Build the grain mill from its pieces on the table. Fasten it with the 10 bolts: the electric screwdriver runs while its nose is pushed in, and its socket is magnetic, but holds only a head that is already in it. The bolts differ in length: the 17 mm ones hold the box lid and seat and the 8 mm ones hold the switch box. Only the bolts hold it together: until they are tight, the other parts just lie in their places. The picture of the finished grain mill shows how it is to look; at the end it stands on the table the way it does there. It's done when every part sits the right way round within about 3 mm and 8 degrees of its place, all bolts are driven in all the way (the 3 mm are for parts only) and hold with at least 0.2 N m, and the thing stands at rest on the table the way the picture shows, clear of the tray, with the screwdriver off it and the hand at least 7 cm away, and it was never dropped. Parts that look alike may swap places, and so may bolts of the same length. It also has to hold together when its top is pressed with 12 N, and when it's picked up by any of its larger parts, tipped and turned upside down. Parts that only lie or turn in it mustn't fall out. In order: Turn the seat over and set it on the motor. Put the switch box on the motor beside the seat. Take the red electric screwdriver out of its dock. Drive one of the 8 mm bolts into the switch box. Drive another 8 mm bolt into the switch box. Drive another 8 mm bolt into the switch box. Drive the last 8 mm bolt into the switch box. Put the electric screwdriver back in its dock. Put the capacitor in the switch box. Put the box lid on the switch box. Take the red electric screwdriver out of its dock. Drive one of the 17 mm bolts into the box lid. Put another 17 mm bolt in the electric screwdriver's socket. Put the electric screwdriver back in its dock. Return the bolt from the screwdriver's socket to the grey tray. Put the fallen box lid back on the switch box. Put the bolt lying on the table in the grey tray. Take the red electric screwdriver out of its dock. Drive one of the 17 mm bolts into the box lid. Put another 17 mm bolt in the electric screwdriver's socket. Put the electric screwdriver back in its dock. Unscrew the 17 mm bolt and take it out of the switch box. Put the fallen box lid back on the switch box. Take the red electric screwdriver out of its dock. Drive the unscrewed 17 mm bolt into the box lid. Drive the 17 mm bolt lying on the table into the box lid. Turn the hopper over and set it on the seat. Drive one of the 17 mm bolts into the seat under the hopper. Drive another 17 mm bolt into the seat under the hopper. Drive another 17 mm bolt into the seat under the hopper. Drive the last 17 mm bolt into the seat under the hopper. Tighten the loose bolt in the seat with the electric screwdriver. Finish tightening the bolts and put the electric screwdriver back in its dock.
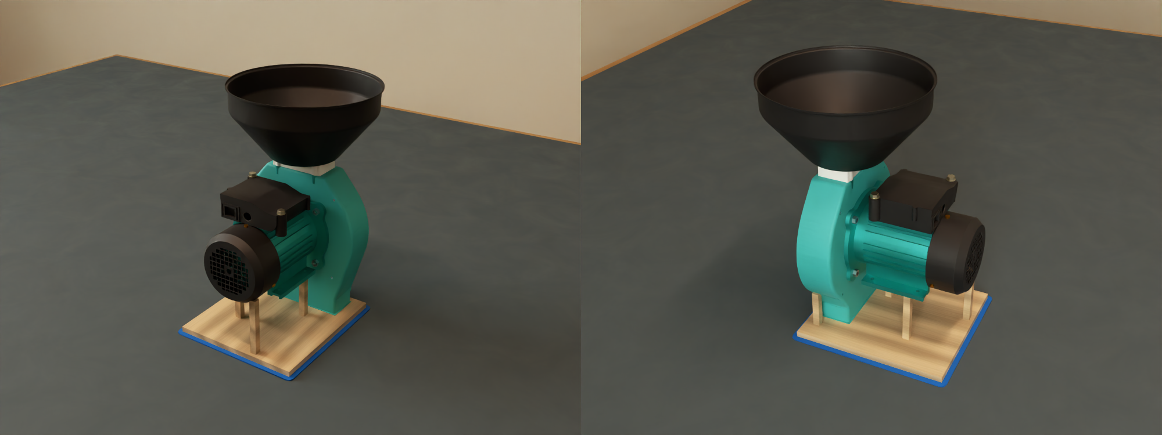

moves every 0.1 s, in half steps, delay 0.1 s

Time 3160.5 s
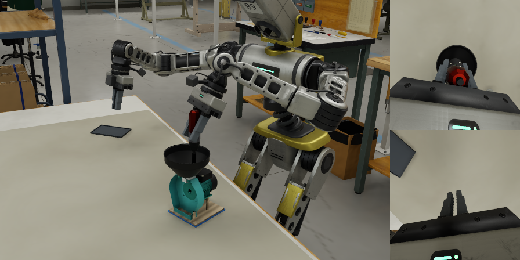C522 R428636630485598486567500426009e468610696 L497617521457587477454501589030e586595515

hold
hold
hold
hold
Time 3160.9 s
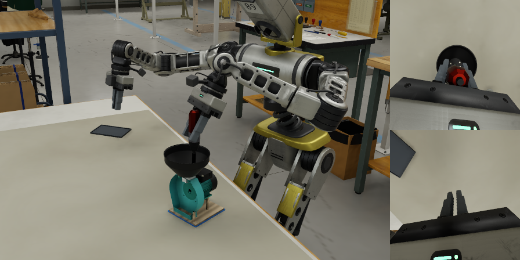C522 R428636630485598486567500426009e468610696 L497617521457587477454501589030e586595515

hold
hold
hold
hold
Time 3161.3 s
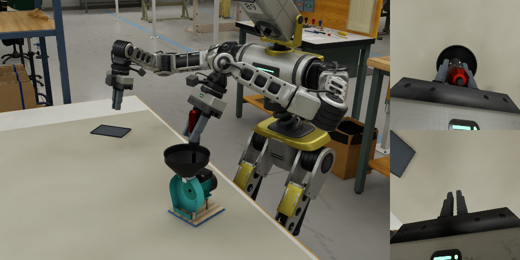C522 R428636630485598486567500426009e468610696 L497617521457587477454501589030e586595515

hold
hold
hold
hold
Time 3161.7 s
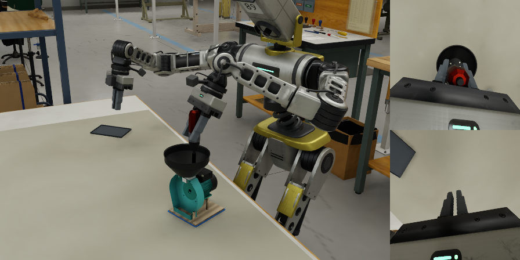C522 R428636630485598486567500426009e468610696 L497617521457587477454501589030e586595515

hold
hold
hold
hold
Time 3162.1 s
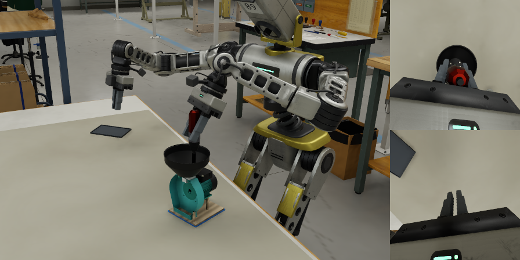C522 R428636630485598486567500426009e468610696 L497617521457587477454501589030e586595515

hold
hold
hold
hold
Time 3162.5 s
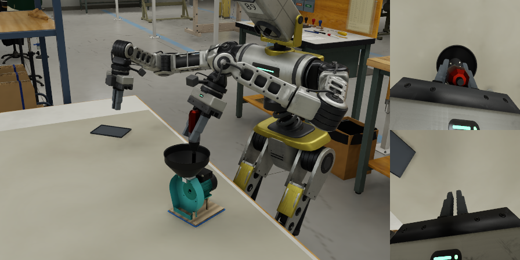C522 R428636630485598486567500426009e468610696 L497617521457587477454501589030e586595515

hold
hold
hold
hold
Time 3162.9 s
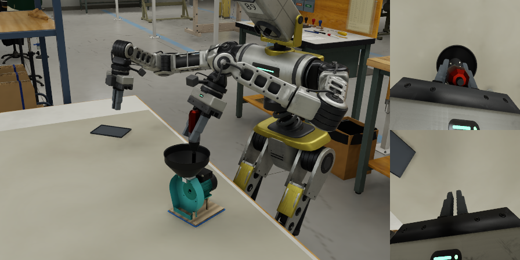C522 R428636630485598486567500426009e468610696 L497617521457587477454501589030e586595515

hold
hold
hold
hold
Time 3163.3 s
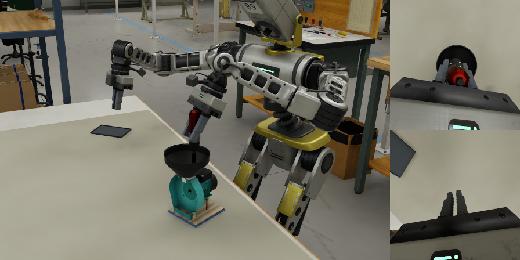C522 R428636630485598486567500426009e468610696 L497617521457587477454501589030e586595515

hold
hold
hold
hold
